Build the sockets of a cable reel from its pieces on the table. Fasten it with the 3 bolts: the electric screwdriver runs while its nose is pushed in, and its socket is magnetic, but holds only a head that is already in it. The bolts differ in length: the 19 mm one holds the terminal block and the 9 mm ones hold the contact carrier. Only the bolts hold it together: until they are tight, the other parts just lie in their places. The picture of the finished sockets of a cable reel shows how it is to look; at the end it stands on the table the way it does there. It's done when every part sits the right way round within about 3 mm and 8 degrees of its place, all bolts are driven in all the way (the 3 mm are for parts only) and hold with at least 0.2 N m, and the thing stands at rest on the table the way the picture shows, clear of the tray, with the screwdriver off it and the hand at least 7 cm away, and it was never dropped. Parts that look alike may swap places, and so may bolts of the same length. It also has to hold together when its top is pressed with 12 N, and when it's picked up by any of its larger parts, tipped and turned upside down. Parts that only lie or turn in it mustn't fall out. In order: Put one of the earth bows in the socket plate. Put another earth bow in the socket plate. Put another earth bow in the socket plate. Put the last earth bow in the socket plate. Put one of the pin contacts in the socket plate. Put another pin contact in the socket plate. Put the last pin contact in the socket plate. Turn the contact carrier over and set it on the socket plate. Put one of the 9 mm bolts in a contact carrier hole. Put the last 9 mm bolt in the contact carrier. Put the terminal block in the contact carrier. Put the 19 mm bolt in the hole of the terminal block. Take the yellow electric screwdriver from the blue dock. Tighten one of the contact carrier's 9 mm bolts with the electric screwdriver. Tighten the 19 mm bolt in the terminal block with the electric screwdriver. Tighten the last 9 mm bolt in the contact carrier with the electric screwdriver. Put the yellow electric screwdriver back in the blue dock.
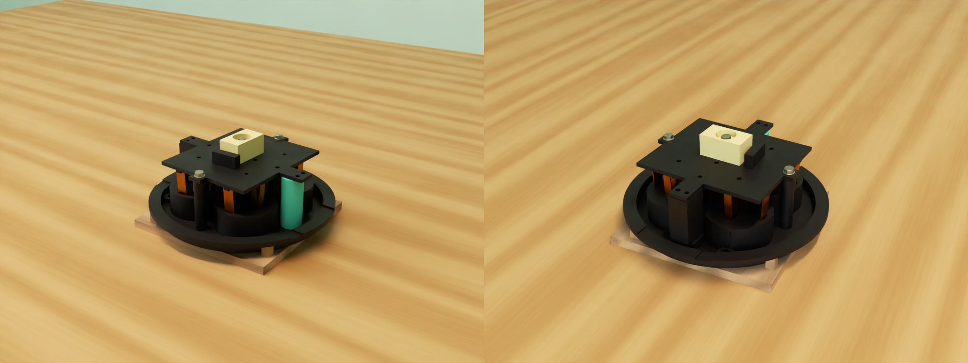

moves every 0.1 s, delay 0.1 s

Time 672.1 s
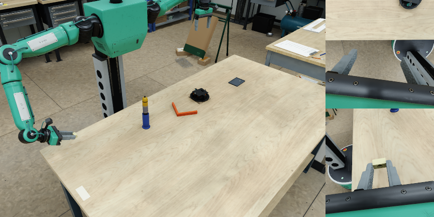C536 R383721497570547554561500421027e321622520 L565641673500600500416500445092e538603761

R492470508
R493477507
R496484505
R498492503
hold
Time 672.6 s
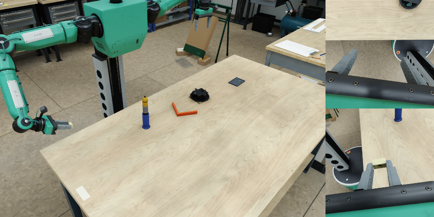C536 R380708501570547554562500421027e313615529 L565641673500600500416500445092e538603760

hold
hold
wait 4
B500503500
B500508500
B500515500
